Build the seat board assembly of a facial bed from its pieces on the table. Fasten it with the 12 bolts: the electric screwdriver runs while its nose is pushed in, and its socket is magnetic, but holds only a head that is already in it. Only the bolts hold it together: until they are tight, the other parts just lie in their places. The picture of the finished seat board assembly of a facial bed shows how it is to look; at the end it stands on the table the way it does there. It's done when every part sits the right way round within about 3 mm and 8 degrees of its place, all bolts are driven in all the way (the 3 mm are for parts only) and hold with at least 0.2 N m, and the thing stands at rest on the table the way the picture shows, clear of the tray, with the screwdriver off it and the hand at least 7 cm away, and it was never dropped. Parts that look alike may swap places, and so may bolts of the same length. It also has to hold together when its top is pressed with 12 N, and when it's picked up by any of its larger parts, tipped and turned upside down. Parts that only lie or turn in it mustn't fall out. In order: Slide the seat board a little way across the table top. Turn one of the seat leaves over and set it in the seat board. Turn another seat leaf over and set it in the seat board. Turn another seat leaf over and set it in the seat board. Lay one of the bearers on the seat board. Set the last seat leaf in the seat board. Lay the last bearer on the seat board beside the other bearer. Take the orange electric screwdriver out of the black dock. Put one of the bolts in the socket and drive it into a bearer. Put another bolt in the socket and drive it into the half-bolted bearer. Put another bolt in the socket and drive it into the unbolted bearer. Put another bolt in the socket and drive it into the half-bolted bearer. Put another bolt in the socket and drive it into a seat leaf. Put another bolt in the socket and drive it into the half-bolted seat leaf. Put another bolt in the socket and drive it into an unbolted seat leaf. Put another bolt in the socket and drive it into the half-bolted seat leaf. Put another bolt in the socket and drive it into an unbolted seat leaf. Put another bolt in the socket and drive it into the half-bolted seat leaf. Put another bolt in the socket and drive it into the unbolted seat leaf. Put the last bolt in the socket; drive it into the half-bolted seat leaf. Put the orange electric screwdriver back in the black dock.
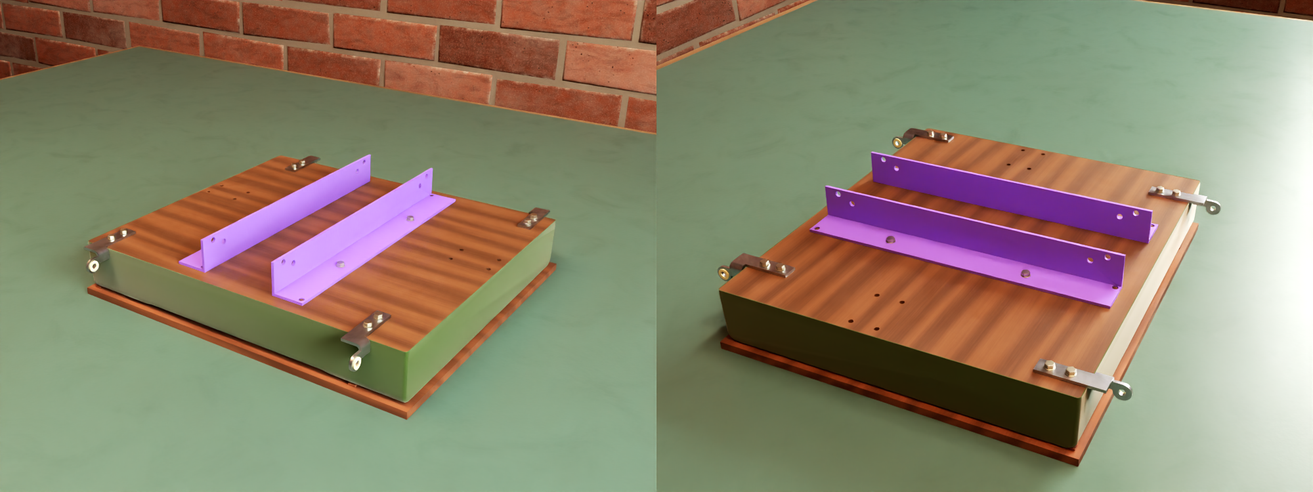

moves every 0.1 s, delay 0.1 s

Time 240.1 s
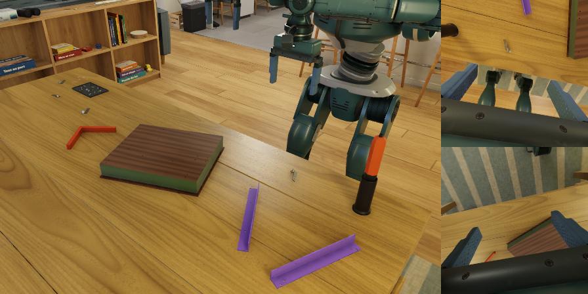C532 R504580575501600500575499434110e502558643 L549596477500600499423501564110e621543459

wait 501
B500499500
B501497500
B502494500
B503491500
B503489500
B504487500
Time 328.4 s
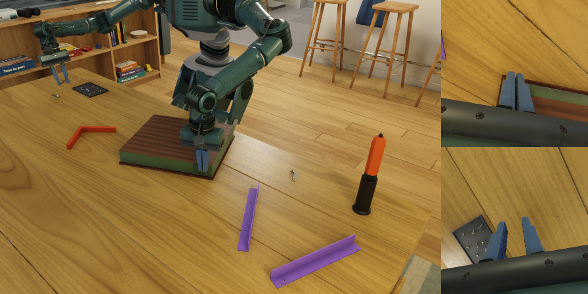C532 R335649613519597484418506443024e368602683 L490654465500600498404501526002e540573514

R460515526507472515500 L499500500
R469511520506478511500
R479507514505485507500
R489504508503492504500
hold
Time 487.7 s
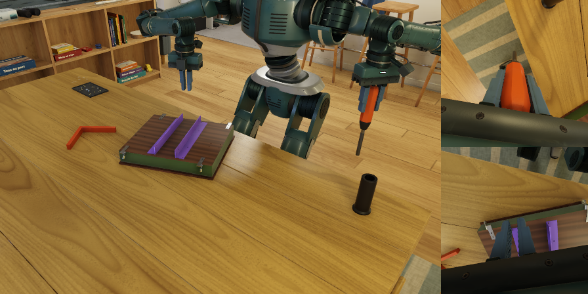C532 R472631558501600501596500471011e432589621 L604614481501600499403501476031e665576520

hold
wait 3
B500499500
B500495500
B501491500
B502487500
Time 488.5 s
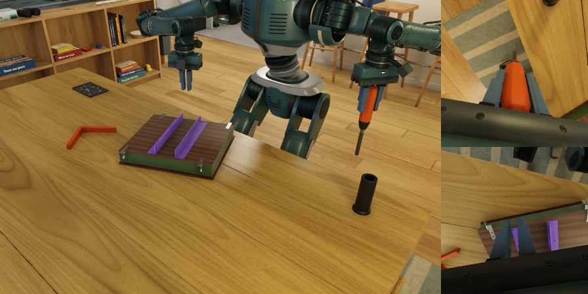C532 R472631558500600501596500472011e431589621 L603614481501600499403501477031e664576520

B502483500
B502479500
B502476500
B503474500
B503471500
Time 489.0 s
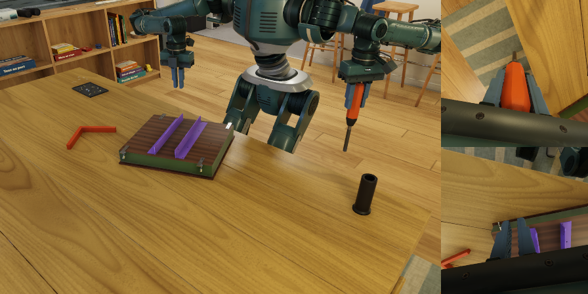C532 R463631564500600501596500472011e423589627 L595614487501600499403501477031e656576526

B503468500
B503466500
B504464500
B504463500
B504462501
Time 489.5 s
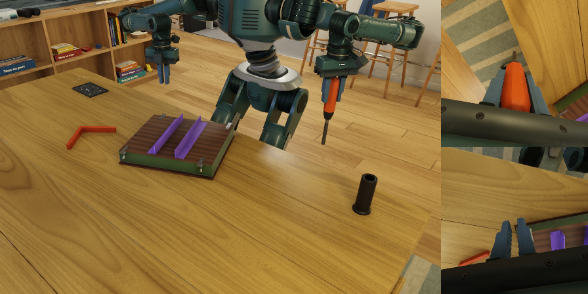C532 R449631574500600501596500472011e408589637 L580614497501600499403501477031e642576536

B504462501
B504462500
B504463500
B503464500
B503465500
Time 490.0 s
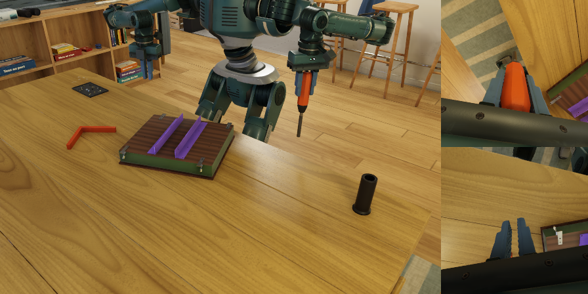C532 R432631586501600501596500472011e391589649 L563614509501600499403501476031e624576548

B503466500
B504469500
B503472500
B503475500
B502477500
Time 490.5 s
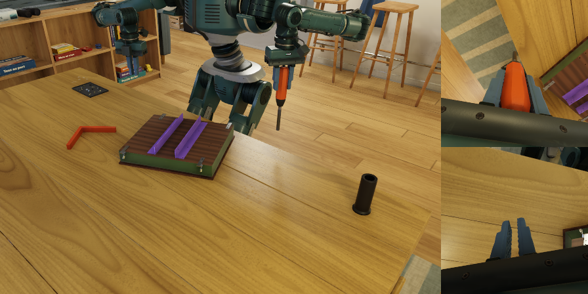C532 R417631596501600501596500472011e376589659 L548614519501600499403501476031e610576559

B502481500
B501485500
B501488500
B501492500
hold
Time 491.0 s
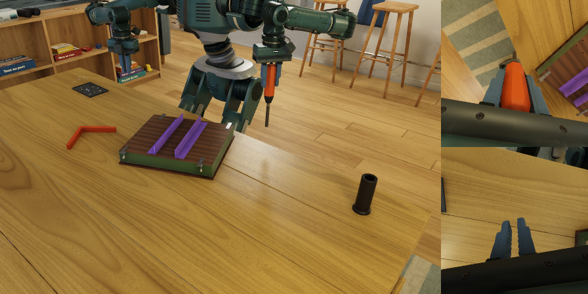C532 R409631602501600501596500472011e368589665 L541614525501600499403501476031e602576564

hold
hold
hold
hold
hold
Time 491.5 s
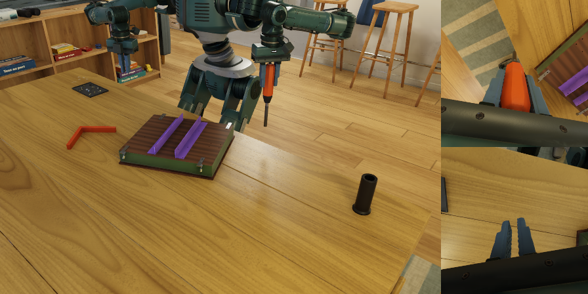C532 R408631602500600501596500472011e368589665 L540614526501600499403501476031e601576565

hold
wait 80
R497501502500505500500 L494496501500502500500
R494503505500511500500 L487493503500505500500e497489488
R487506509500520500500 L474489506500509500500
R481508512500529500500 L463485509500512500500
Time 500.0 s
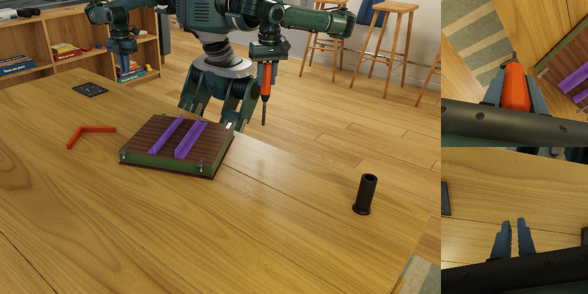C532 R407632603500600501593500464011e368589667 L537613526501600499402501480031e600574562

R478510515500535500500 L455482510500515500500
R477511517500537500503 L453482510500517500500
R476510517500538500500 L452483512500518500500
R477509516500538500496 L452483513500517501500
R476509516500537500500 L454483514500517501500
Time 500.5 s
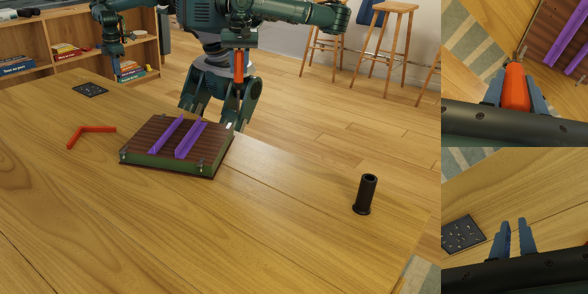C532 R395637611501600501553500415014e369587682 L514604532501600498400501509031e586565538

R475510517500537501500 L455483516500518500500e453477466
R475511518500538501500 L454484518500519500500
R476511517499538500500 L453484518500519501500
R476511516499538500500 L454486519501519501500
R476511516500538500500 L456489520501519500500
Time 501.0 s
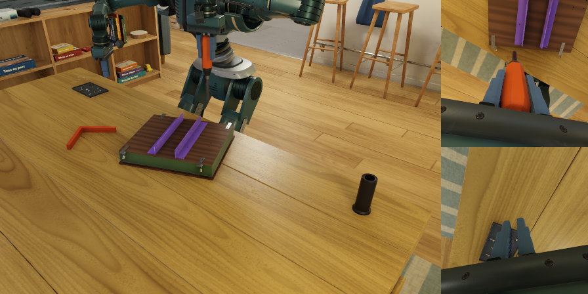C532 R381643620501600499484500401010e372583695 L488596541500600498409501542031e559553520

R476510516500538500500 L456491522500519500500
R476509517500538500500 L456492525500519501500e444484494
R476510517500538500500 L456492526500520501500
R476511517500538500503 L456492526500520501500
R476511517500538500503 L456494528500520500500
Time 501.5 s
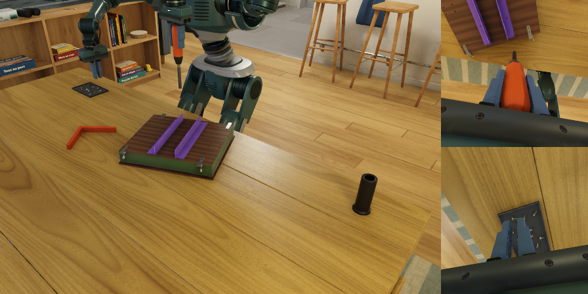C532 R367648629501600499422500437010e375577703 L464591553500600499431501572030e528544516

R476509517500537501496 L457494529500520500500e447492513
R477510517500536501500 L459496531500521501500
R478510515500534500500 L461497533500520501500
R483507511500527500500 L464498533500519501500
R490505507500519500500 L468500531500518501500e461498522
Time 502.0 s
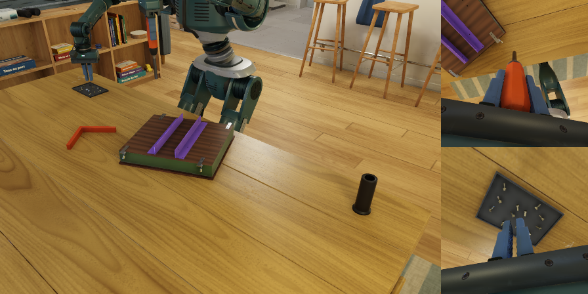C532 R354654639500600499400500502008e377575707 L441588570499600499463501593030e498542523

R495502504500510500500 L476500525500515501500
L483500518500510501500
L491500509500505500500
hold
hold
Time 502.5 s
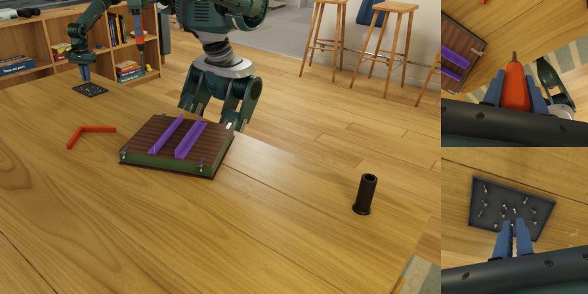C532 R351655642500600499402500520008e377575707 L429589582499600499486501599031e484542532

hold
hold
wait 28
R500501500
R500503500
R500507501500501500500
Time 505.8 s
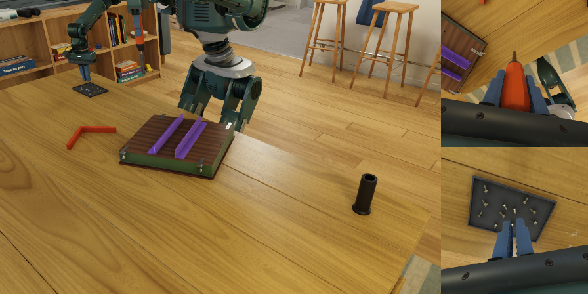C532 R351655642500600499402500520008e377575707 L429589582499600499486501599031e484542532

R499513501500502500500
R499517502500503500500
R500516501
R500512501500501501500
R499508500
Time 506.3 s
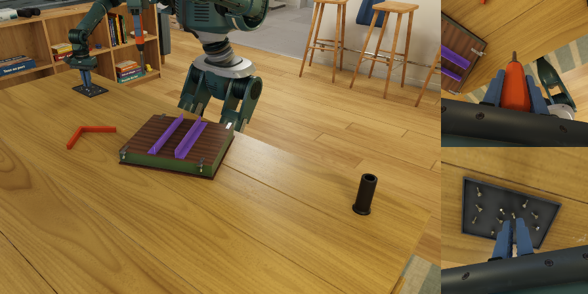C532 R351662642500600499403500523008e377577706 L429589582499600499486501599031e484542532

R500506500
R501504500
R500502500
R500501500
R500500500500500500497
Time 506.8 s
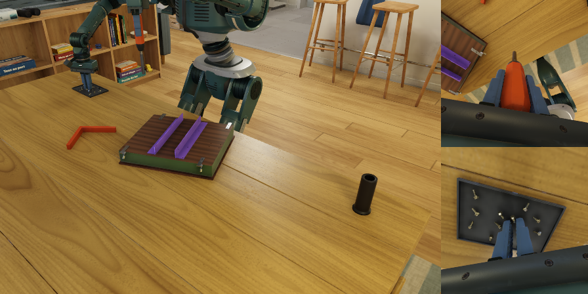C532 R351665642499600499403499523008e376579705 L429589582499600499486501599031e484542532

R500500500
R500500500500500500497
hold
hold
hold
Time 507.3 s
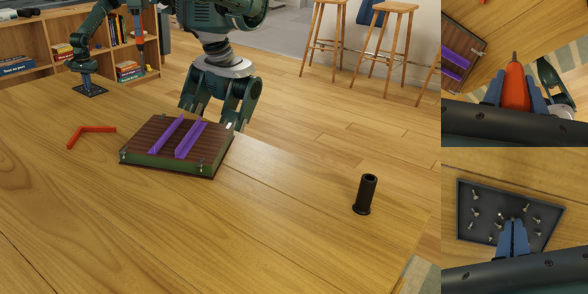C532 R351665642499600499403499523002e376579705 L429589582499600499486501599031e484542532

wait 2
R500499500
R500496500
R501492499
R506487496497498498500
R514483490493496496500
R525483481489493494500
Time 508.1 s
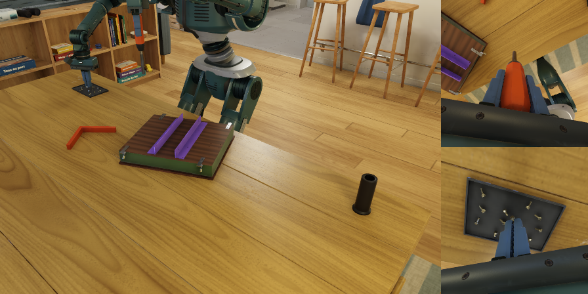C532 R352661641501600496402502522002e377577706 L429589582499600499486501599031e484542532

R534485474485491493500
R540487471481489492500
R542487470479488492500
R543485469478489492500
R544484469478489493500
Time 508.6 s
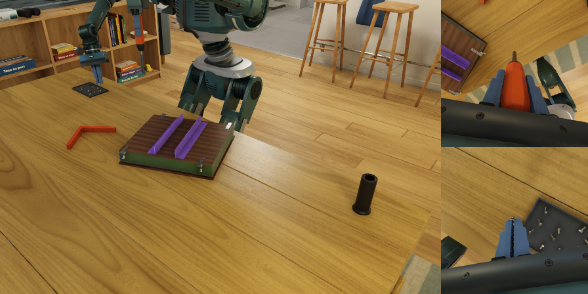C532 R372653626517593466402518499002e379572710 L429589582499600499486501599030e484542532

R544484470478490494500
R543484470478490495500
R543484470477490496500
R543484471476491496500
R543482470476492496500
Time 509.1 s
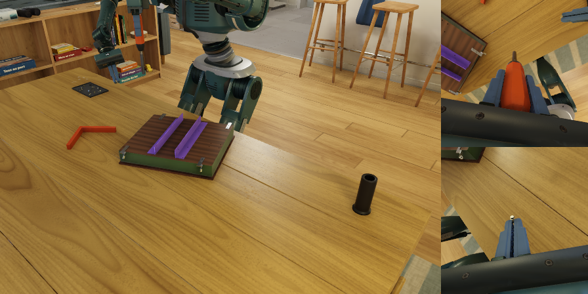C532 R396645609534569437406521472002e379572711 L429589582499600499486501599030e484542532

R543481470476493497500
R543482471476494498500e498525490
R542484474476495499500
R537486475479496500500
R532490477483497500500
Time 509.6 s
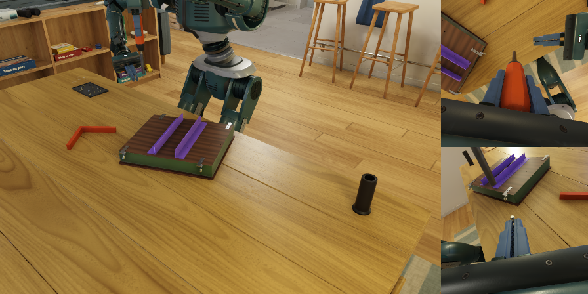C532 R419635593545535418411508455002e379585706 L429589582499600499486501599030e484542532

R525496478489498500500
R518501481494499500500
R510502486
R505502492
hold
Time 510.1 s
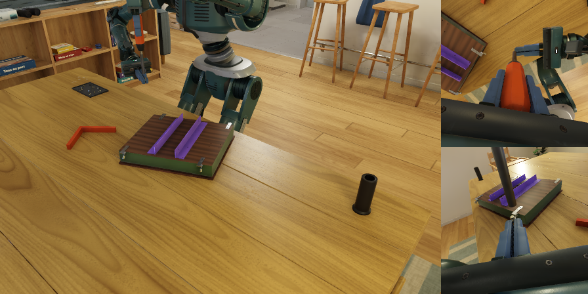C532 R429634583547523415412501452002e381600699 L429589582499600499486501599030e484542532

R500500499
hold
hold
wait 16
L501501500
L501503500
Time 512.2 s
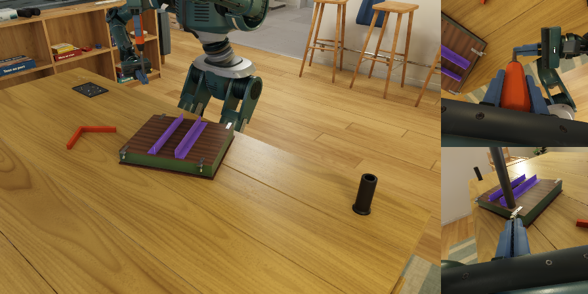C532 R429634582547523415412501452002e380600697 L429589582499600499486501599030e484542532

L502506500
L503508501
L503507500
R500499501 L502505500500499500500
L501503500500495500500
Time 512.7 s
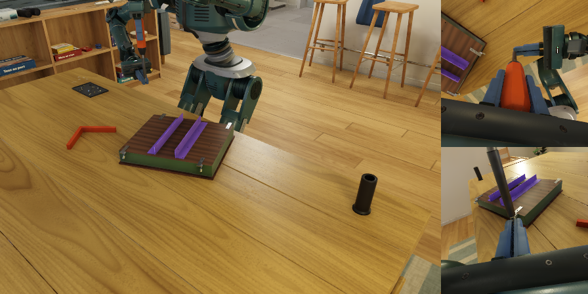C532 R429634582547523415412501452002e380600697 L430593582499600499486501599030e484543531

R500500500 L500502500500490500500
L500501499500483500500
L500500500500477500500
L500500500500474500500e502492502
L500500500500473500500
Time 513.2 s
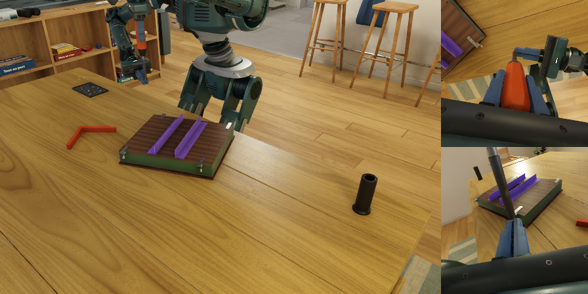C532 R429634582547523415412501452001e380600698 L430594582499600499457500590031e485543531

L500500500500473500500
L500500500500473500500
L500500500500473500500
L501500500500472500500
L501499500500472500500
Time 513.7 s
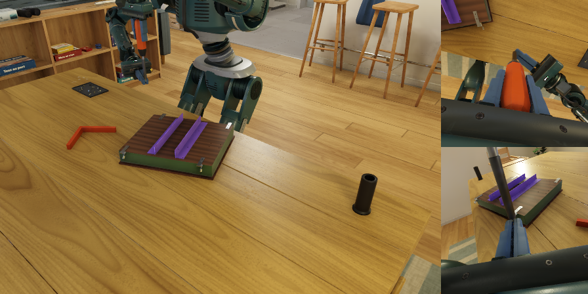C532 R429634582547523415412501452002e380600697 L430594582500600499418501557031e486539532

L500499500500473500500e502490503
L500499500500473500500
L500499500500473500500
L500499500500473500500
L500498500500474500500
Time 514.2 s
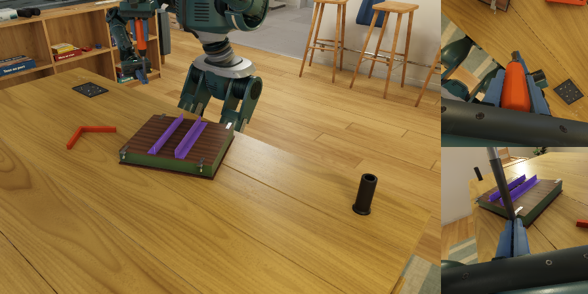C532 R429634582547523415412501452001e380600698 L431594582501600499400501509031e487535533

L500499500500478500500
L500499500500485500500
hold
L500499500499500500500
L500499500499503500500
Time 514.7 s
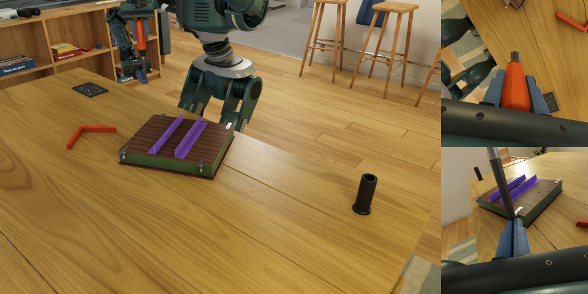C532 R429634582547523415412501452001e380600698 L431594583501600499402501481030e487533534

L500499500500504500500
hold
hold
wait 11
R500500500500500500514
R500500500500500500505
